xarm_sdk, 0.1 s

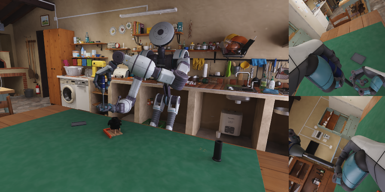R 761 -171 178, 81 56 20, 57 -82 -2, 0, tips 25 50 133, 27 68 135, 8 56 78. L 755 -174 334, 2 -4 -100, -44 90 -5, 26, tips 22 -34 153, 34 -80 154, 9 -82 154. Base. Camera 1669 665 531, -86 -46 -21, -48 88 2
right.set_servo_cartesian([760.6, -171.1, 178.2, -6.2, -78.3, -139.1])
right.set_gripper_position(0)
right.move_thumb(24.9, 49.5, 133.2)
right.move_index(27.5, 67.9, 134.8)
right.move_middle(8.4, 56.2, 78.4)
left.set_servo_cartesian([754.6, -174.0, 334.3, -177.4, -0.1, -154.1])
left.set_gripper_position(189)
left.move_thumb(21.7, -33.8, 153.2)
left.move_index(34.0, -79.7, 154.4)
left.move_middle(9.3, -81.6, 154.1)
base.move(0.0, 0.0, 0.0)

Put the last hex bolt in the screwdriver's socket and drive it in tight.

right.set_servo_cartesian([760.4, -171.1, 178.8, -6.1, -78.4, -139.2])
right.move_thumb(25.4, 53.4, 131.6)
right.move_index(28.5, 62.8, 131.8)
right.move_middle(8.4, 56.2, 78.3)
left.set_servo_cartesian([753.7, -172.9, 336.3, -177.4, -0.1, -154.0])
left.set_gripper_position(84)
left.move_thumb(23.7, -61.9, 144.1)
left.move_index(32.0, -68.7, 151.2)
left.move_middle(8.2, -67.5, 148.9)
base.move(-0.1, 0.0, 0.0)
